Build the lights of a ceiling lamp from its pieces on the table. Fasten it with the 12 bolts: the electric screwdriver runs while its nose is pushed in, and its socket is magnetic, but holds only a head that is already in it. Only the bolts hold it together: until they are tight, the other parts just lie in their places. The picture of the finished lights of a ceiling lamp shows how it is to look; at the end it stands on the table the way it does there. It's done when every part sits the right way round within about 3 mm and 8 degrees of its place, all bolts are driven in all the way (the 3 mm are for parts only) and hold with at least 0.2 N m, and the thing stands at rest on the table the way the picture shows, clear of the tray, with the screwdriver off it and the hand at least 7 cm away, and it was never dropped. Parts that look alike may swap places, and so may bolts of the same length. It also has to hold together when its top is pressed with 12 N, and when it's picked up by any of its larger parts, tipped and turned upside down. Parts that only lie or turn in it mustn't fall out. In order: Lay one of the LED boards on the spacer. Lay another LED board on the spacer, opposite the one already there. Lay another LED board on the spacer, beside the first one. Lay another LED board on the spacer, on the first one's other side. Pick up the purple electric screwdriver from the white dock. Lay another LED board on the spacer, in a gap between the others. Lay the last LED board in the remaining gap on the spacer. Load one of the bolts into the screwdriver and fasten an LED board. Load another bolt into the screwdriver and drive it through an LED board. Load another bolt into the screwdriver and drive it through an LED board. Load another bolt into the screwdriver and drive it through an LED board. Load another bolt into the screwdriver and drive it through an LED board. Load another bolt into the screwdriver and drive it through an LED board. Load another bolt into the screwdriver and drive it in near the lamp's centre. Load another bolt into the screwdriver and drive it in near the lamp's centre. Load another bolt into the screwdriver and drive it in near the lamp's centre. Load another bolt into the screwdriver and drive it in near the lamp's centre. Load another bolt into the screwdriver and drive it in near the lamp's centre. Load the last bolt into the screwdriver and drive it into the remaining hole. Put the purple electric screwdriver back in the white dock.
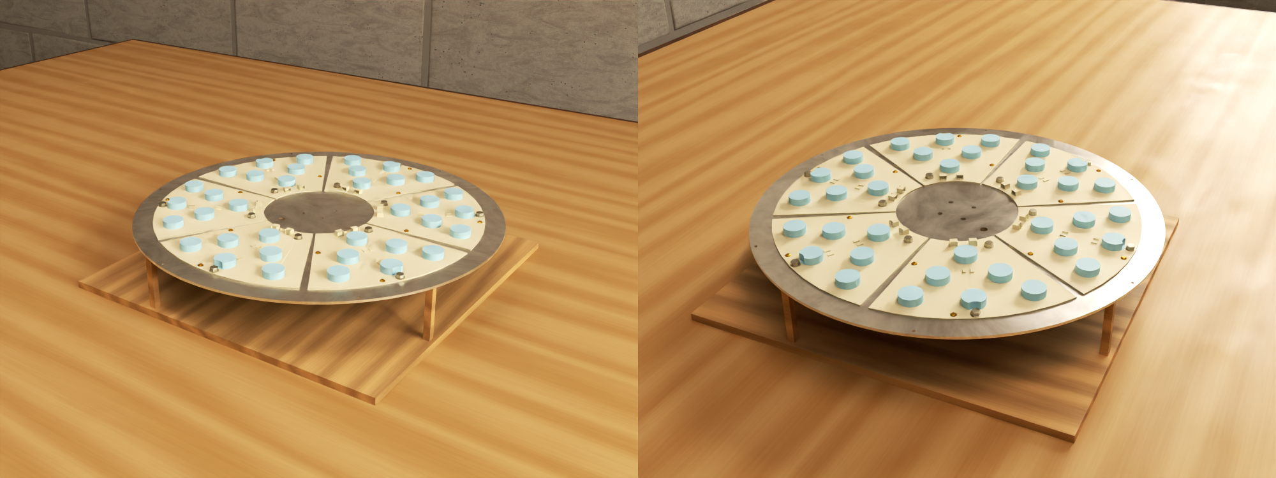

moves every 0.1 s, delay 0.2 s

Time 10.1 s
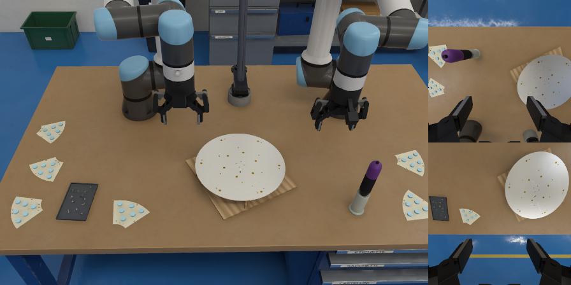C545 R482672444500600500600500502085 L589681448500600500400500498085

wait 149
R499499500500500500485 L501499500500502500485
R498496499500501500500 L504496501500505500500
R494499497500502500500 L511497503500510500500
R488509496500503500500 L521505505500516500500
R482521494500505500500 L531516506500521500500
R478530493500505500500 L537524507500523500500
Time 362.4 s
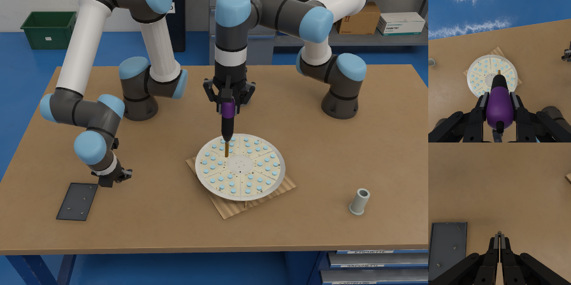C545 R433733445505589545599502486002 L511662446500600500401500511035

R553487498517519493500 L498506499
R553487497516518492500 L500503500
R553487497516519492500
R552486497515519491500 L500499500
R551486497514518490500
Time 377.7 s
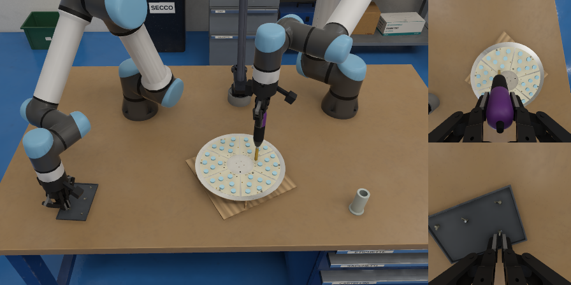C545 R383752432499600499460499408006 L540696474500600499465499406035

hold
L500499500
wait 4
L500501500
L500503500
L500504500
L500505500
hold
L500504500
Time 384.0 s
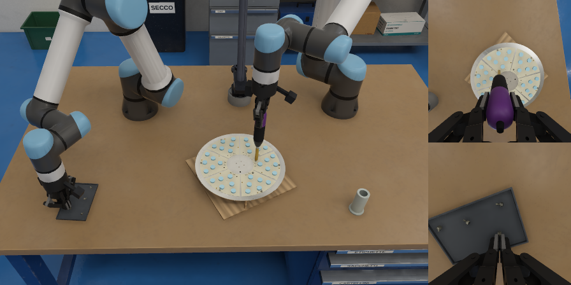C545 R384752432500600500460500408002 L540696474500600499467499406035

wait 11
R500498500 L500497500
R501494500 L499492499
R505488500499499499500 L497485497
R517483501498497496500 L491477492
R530480502498495492500 L484472485
R542480503497492489500 L477469478
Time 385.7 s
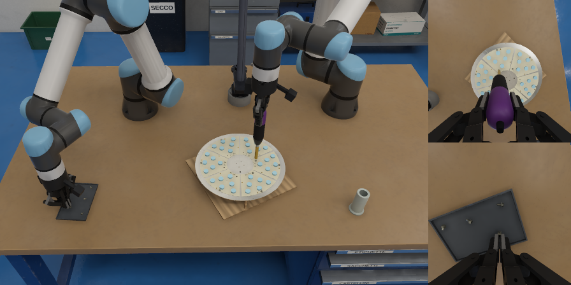C545 R386748432501600499462499408002 L539691473500600499467499406035

R550483504496489486500 L474469474500501500500
R554485503496488484500 L472469473
R554486503496488483500 L471469473
R553487504497488482500 L472470473500501501500
R554487504498488482500 L473470473
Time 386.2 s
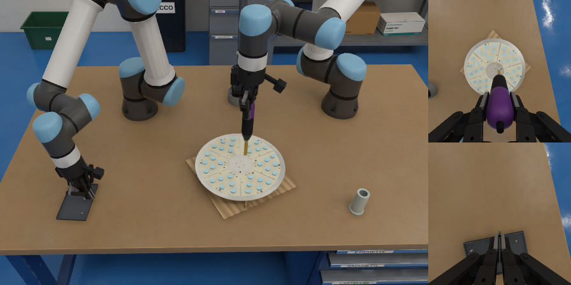C545 R411739433523597495479500402002 L526675460501600499466499406035

R553487504499488482500 L476474476
R552487504499488482500 L479480480
R553486505500488482500 L483488484
R554486505501488482500 L488497489
R554486505502488482500 L494504494
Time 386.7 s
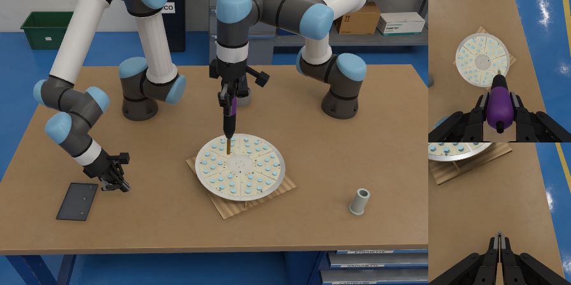C545 R440732436553585500501500400002 L512661447500600499466499406035

R554485506503488482500 L498507498
R552485505503488483500
R553486505504488483500
R552486505505488483500 L500499500500501500500
R551486505505488483500
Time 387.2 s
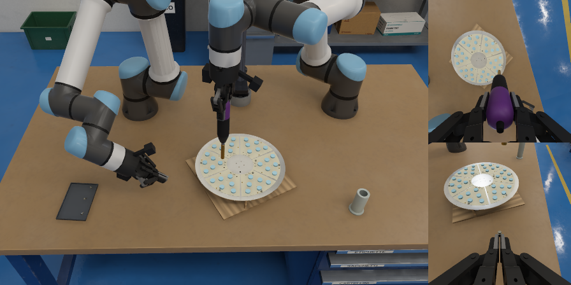C545 R470724439574565518524500403002 L510663445500600499466499406035

R551487506506488483500
R549488506507489484500
R542490507507490486500
R533493507507491488500
R522496506505494491500
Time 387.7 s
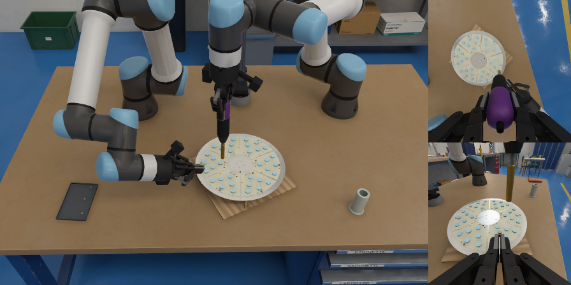C545 R497716442582539541545500410002 L510663445500600499465499406035

R513499505503496494500
R506500502
hold
hold
hold
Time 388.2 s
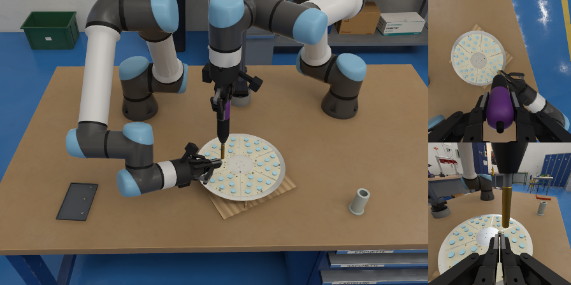C545 R506715445582527550552500415002 L510663445500600499465499406035

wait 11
L500499501
L499501503
L498502504
L498503504
L498504503
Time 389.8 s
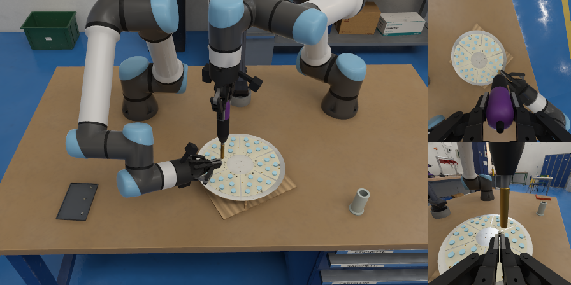C545 R506715445582527550552500415002 L510664446500600499465499406035

R500499500 L499504502
L500503501
L500502500
hold
L499501500
